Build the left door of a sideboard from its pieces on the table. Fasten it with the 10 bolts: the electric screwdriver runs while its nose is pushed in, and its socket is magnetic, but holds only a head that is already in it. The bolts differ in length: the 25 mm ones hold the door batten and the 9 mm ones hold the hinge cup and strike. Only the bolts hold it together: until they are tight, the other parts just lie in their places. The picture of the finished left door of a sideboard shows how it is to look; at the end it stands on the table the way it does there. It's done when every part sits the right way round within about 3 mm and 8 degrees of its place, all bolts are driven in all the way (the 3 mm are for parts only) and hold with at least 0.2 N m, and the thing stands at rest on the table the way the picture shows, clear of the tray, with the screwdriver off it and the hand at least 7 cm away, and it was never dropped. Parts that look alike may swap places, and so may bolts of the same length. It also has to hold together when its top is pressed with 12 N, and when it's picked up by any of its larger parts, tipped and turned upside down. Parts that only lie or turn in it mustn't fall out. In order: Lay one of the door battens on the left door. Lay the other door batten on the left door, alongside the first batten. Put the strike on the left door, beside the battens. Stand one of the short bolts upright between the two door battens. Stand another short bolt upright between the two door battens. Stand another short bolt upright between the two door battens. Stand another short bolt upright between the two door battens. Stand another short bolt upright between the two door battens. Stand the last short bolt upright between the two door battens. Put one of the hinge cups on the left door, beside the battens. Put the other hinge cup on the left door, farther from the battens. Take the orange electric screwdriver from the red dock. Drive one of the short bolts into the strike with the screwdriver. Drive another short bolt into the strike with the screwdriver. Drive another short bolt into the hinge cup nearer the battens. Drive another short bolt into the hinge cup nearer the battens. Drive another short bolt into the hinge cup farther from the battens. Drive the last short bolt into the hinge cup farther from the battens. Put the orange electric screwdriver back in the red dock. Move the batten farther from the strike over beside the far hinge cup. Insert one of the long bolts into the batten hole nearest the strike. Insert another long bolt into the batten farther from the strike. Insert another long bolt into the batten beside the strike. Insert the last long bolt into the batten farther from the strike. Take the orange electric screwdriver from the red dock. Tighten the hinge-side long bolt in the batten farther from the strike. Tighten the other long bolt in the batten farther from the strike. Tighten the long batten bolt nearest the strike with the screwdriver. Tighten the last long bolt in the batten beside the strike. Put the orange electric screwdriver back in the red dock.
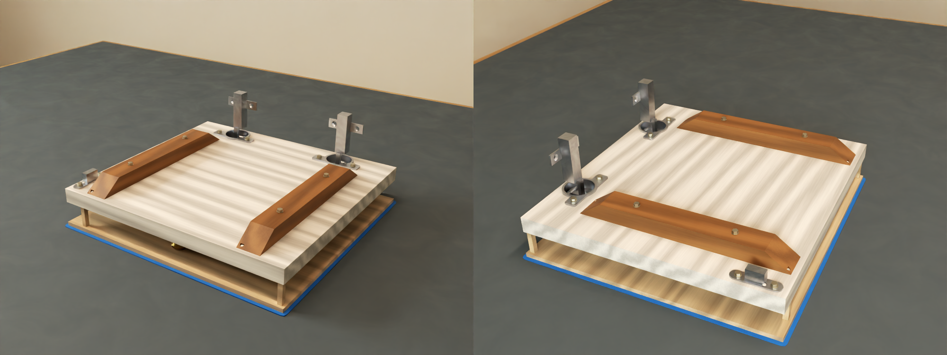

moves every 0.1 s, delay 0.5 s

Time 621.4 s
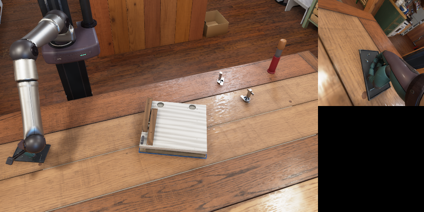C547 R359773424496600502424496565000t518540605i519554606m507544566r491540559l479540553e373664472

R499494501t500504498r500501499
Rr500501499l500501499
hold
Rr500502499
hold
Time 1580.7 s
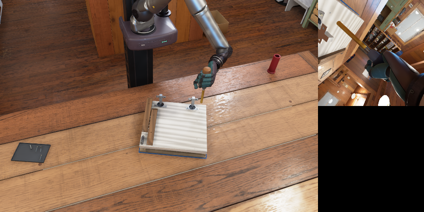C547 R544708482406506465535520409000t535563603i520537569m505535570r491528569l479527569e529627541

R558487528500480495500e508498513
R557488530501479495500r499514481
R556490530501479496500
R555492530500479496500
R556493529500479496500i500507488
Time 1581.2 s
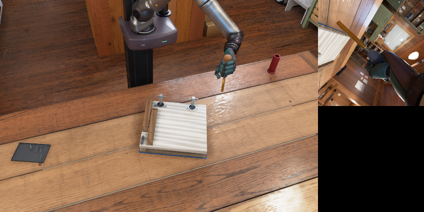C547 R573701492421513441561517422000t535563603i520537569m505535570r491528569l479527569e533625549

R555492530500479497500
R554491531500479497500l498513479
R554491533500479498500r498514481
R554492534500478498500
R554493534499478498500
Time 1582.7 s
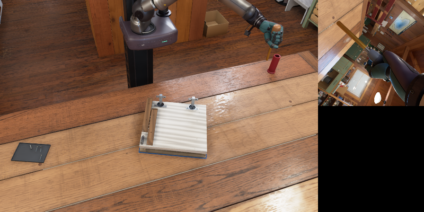C547 R646693532501513401599511502000t535563603i520537569m505535570r492528568l479528569e547630564

R543503537496477502500
R536506537496479502500l498513478
R527511536496482502500
R514515528497488501500e509516502
R503518518
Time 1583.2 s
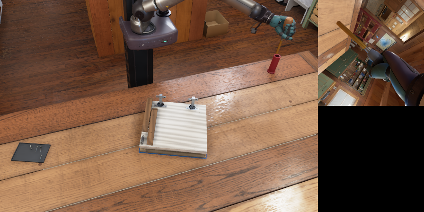C547 R671692550536508407592515537000t535563603i520537569m505535570r492528568l479528569e552636567

R498518508i502507487
R497517503
R498511502501499500500r498515485
R498505501501499501500
hold
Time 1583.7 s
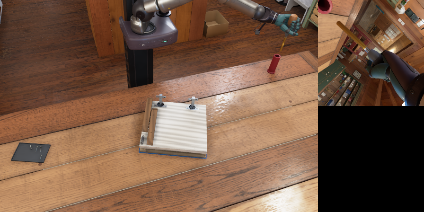C547 R681697562553504415583519553000t535563603i520537569m505535570r492528568l479528569e557643570

Ri501507487
hold
hold
hold
hold
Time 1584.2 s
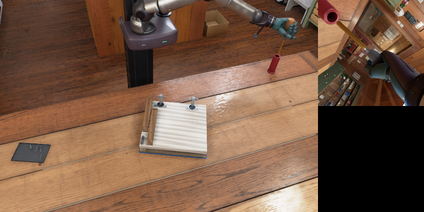C547 R680702563554504416582520554000t535563603i520537569m505535570r492528569l479528569e558645569

hold
Rr497515485
hold
hold
Ri500507487
hold
hold
hold
Rr498514484
Ri501507487
Rr499514483
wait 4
Rl499513478
hold
hold
Rr498514482
hold
hold
Rl498513478
R499499501
R498504501
R498510501
R498515501
R498518501
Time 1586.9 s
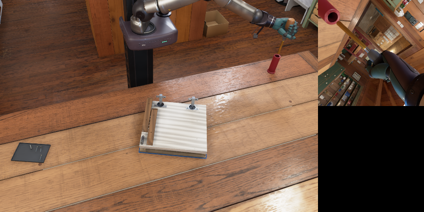C547 R680702563554504416582520554000t535563603i520537569m505535570r491528568l479528569e558645569

R498525501
R498532501i502507487r498515484
R498538501e511528499
R498540502
R498538501
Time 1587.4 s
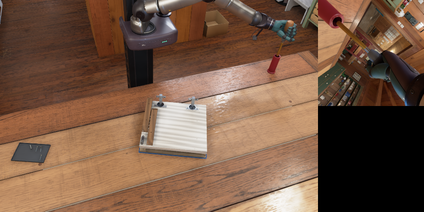C547 R680707563554504416582520554000t535563603i520537569m505535570r491528568l479528569e559647569

R498531501
R498523501i501507487
R498516500
R499511500
R499509500l498513477
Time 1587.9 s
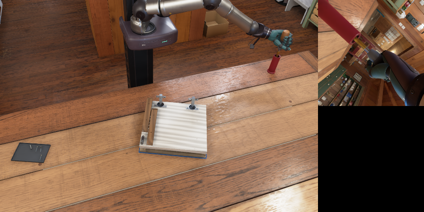C547 R680725564554505416582520554000t535563603i520537569m505535570r491528568l479528569e563658570

R499506501r498515485
hold
hold
hold
Ri500507487
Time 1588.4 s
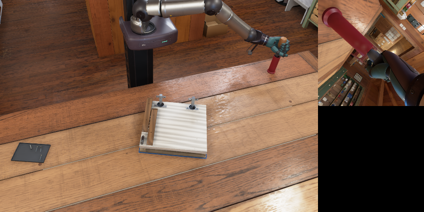C547 R680731563554505416582520554000t535563603i520537569m505535570r491528568l479528569e565664570

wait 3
R498499501500500500500i501502497m500503496r499505494l500506489
Rt499494507i500497510m500503502r499505495
Rt496474519i501508539m500509525r499504508l500504495
Rt486442523i503539555m499530547r497525541l498510520
R499498500t485442515i502568544m498560549r495554551l494538538
R499498500500500500500t485452502i501555518r497571539l494565531
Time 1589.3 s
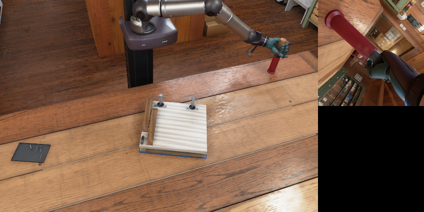C547 R680732563554505416582520554000t535563603i520537570m505535570r491528569l479528569e565665570

Rt490474496i499531499r499549513l496561512
Rt494487496i499511497m500517499l498533497
Ri499506498m500511499r501511498l501512495
Rl499507496
Rr500507499
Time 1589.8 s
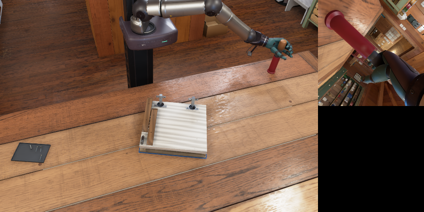C547 R680732564554504416582520554075t521501627i522594627m504587626r487577623l475565609e565665571

Rt500499500l499505497
R497499504l499504498
R491498512
R484498524e500494505
R478498536
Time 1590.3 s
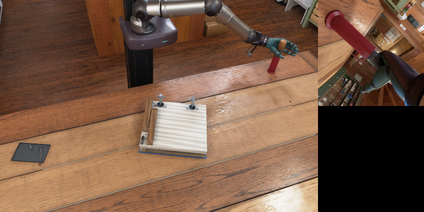C547 R680732564554504416582520554096t515488623i521604625m504606625r488607622l473601604e565665571

R474498542
R473497543
R475496539
R479496531
R484497522
R491498512
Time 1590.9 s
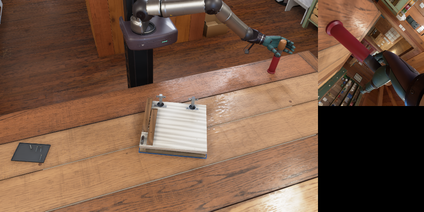C547 R675732572555504416582520554096t515488623i521604625m504606625r488607622l472604602e565661573

hold
hold
hold
hold
hold
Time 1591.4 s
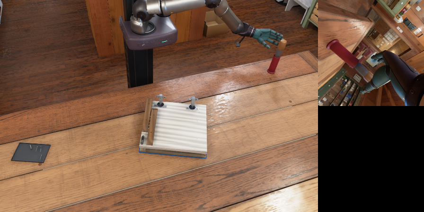C547 R665731587555504416582520554096t515487623i521604625m504606625r488607622l472604602e564657578

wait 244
R498493500
R498483500t500502501i501500500m500498500r500498500l500499501e496491495
R496468497i500501500m500499500r500499500
R493455494501501500500t500504501i500499500
R485446490504504500500t500507502r500497500l500498501
R476443488507508501500t500522504i500491503m500494501r500494500l500496502
R468446485511513501500t501532503i500485504m500490501e473455488
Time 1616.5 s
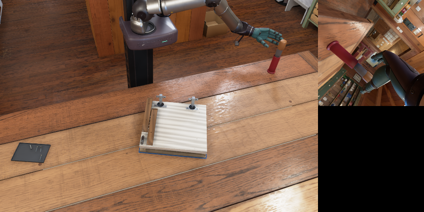C547 R665730587554504416582520554096t515487623i521604625m504606625r488607622l472604602e564656578

R463451483513516500500t502543498i499478504m500487501r500496500l500497502
R461459481514518500500t501527497i499486502m500492500r500497500
R460466480515519499500t502524492i500487500m500487499r500497500l501498501
R460472479514520499500t501508496i500496499m500491499
R461476478514520498500t500494500i501500498m500494499r500494501l500495502
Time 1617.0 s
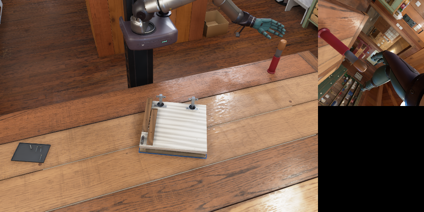C547 R660710583550509414585517551083t515502627i521599626m504602626r488601622l472600604e555638574

R462479479514520497500t498476503i501506497m500495500r500485500l500489503
R462482479513521497500t498468503i501511496m500503500r500491500l500494503e480484491
R463484479513521496500t499481501i500503497m500497500r500489499l500490501
R464486479512521496500t499488500i500504499m500503500r500499500l501499501
R464488479512521496500t500493500i500504500m500503500r500503500l500501500
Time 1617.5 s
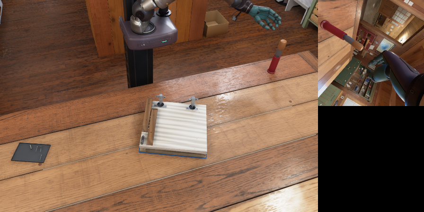C547 R641694573524530407596507527025t517540622i520575629m504584625r488596622l472596606e543624569

R463490478511521495500t500498500i500501500m500501500r500501500l500503500
R463491478511521495500t500498500i500502500m500501500r500501500l500501499
R463492479510521494500t500501500i500500499m500499500l500501499
R463493479510521494500t500504500i500499500m500499500r500499500l500499499
R464493479509521494500t500509500i500496500m500497500r500497500l499498499
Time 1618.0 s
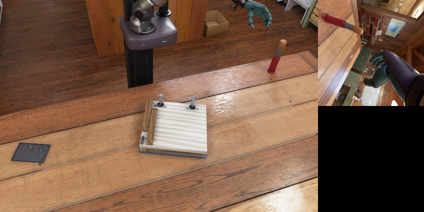C547 R626689564501545411600500501056t515512624i521582626m504583625r488583622l472587610e534617566

R464494479509522494500t501517498i500491500m500495499l499500499
R463495478508522493500t502525495i500486498m500492498r500497500l499499499
R463496478507522493500t500495500i500501500m500499500l500500499
R462498478507522493500t499490502i500502501m500498501r500496500l500497500
R463498479506522493500t499485502i500506501m500502501r500499500l500499500
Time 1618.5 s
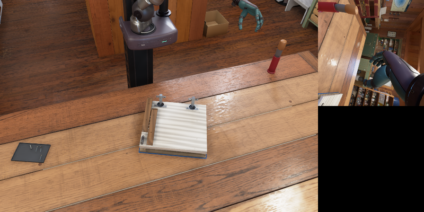C547 R608686554477562424594494467056t515513625i521583625m504584625r488584622l473584611e524611563

R463499479506522492500t499495500i500501500m500499500r500498500l500498500
R463500479505522492500l500499500
R463501479505522492500t500501500i500499500l500500499
R464502480504522492500m500499500l500499500
R464502481504522492500r500499500
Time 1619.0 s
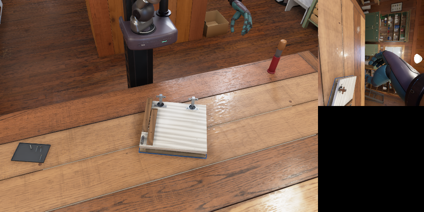C547 R592685545463573442577490437047t515517625i521578626m504579625r488580622l472582609e515606563

R463502481503522492500t500503500i500498500
R462502480503522492500t500508500i500496500m500498500r500498500l500499500
R462502479503522493500t501513498i500493499m500497499
R464503479503522492500t500499500i500500499m500499500l500499500
R464505479502522492500i500502500
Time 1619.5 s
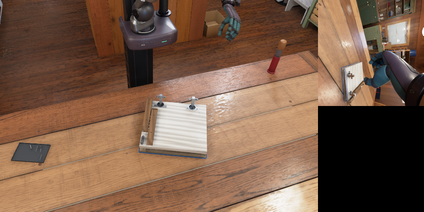C547 R578686537457581460554488417047t515516624i521578625m504578625r488579622l472581609e506603563

R464507479501522492500
R464507480500522493500
R464507481500523493500
R464507482500523493500t500499500
R464508482500523492500
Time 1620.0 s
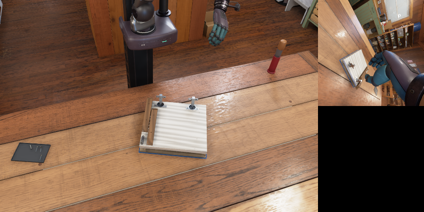C547 R562688528457588479523488403037t515523624i521574625m504576625r488577622l472579609e499600566

R465509482499522493500
R465510482499522493500
R465511482498522493500
R465512482498523493500
R465512482498523494500
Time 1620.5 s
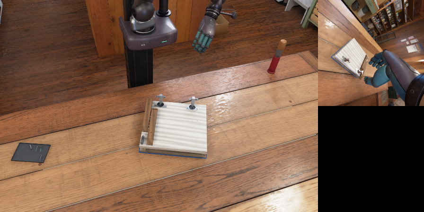C547 R548692520462592493488488401044t515518624i521576625m504576625r488577622l472579609e494599567

R465512483498523494500
R465513483497523494500
R465514484497522494500
R466516484496522494500
R466518484496523495500
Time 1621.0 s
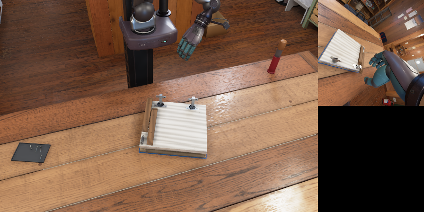C547 R533697512472596503455490412044t515517624i521576625m504576625r488577622l472579609e491599566

R467521484496523495500
R466522484496523495500
R466523484496523495500
R466524485496523495500
R467527485496523496500
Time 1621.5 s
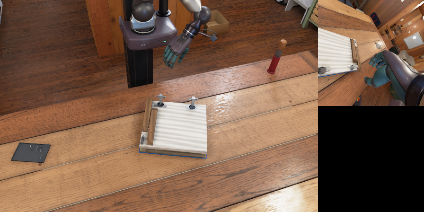C547 R519703504483598507427492432044t515517624i521576625m504576625r488577622l472579609e490600562

R467530485496523496500
R467537485495522497500
R468544485495522497500
R472551487496518498500
R478555490497513498500
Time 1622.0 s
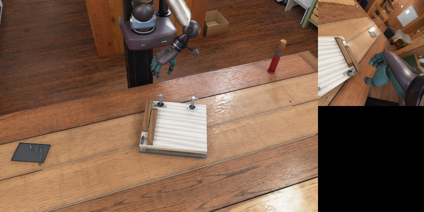C547 R504715496494600505406496465044t515517624i521576625m504576625r488577622l472579609e489604553

R485551493498507499500
R491543497
R496532499
R498523501
R499514501
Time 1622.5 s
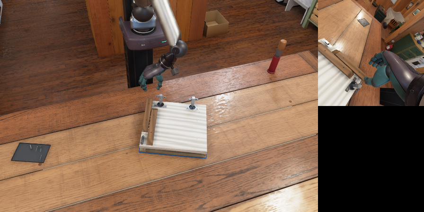C547 R493732490499600501400499493044t515517624i521576625m504576625r488577622l472579609e489613537

R499507501
hold
hold
hold
hold
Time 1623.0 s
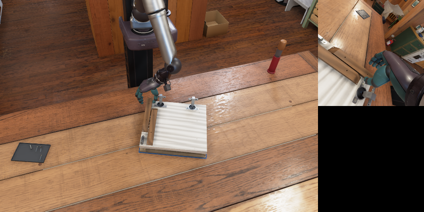C547 R490749488499600500400499497044t515517624i521576625m504576625r488577622l472579609e491622528

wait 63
R500502500
R501507499500501499500
R502511499
R501514500
R500512501
R499508501
hold
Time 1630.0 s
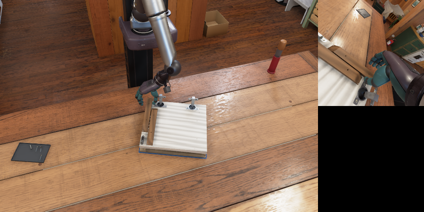C547 R490751488500600500400500497044t515517624i521576625m504576625r488577622l472579609e491623527

hold
hold
hold
hold
hold
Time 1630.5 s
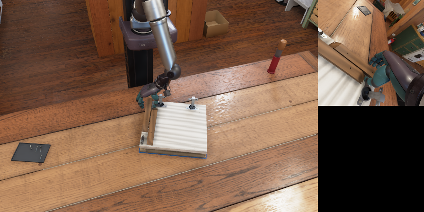C547 R491755488500600500400500498044t515517624i521576625m504576625r488577622l472579609e492626524

hold
Rt500505500i500495500m500495500r500495500l500496500
hold
Rr500495500l500496500
Rt500503500m501500500l500497500
Rt501510498i500495499m500498499
Rt501518496i500491498m500496499
Rt501515496m500495499r500498500l500498500
Rt501515496i500490498m500495499r500495500l500495500
hold
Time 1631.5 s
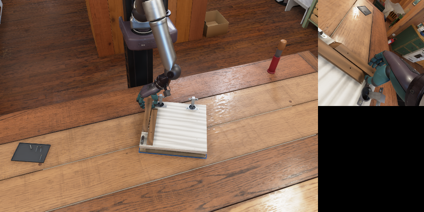C547 R491755488500600500400500498034t515523624i521571625m504572625r488571622l472574609e492626524

Rt501513496i499489497m500494499r500495500l500495500
Rt501514496i499488497r500496499l500496500
hold
Rt501515495r500497499
Rt501516495m500495499
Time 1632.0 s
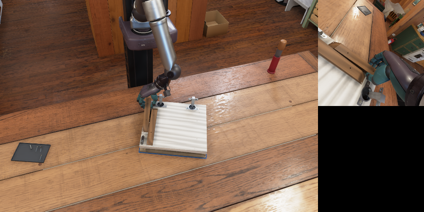C547 R490755488500600500400500498021t516532623i521567625m504568624r488568622l472569609e492626524

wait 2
R500499501
R500497501
R500493501
R500487500
R499482500
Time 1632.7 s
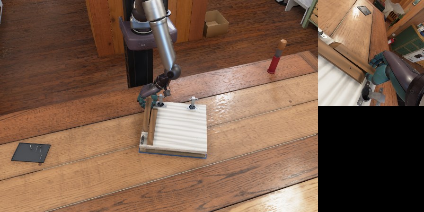C547 R490755488500600500400500498021t516531623i521566625m504567625r488566622l472565609e492626524

R499481500
R499484501
hold
hold
hold
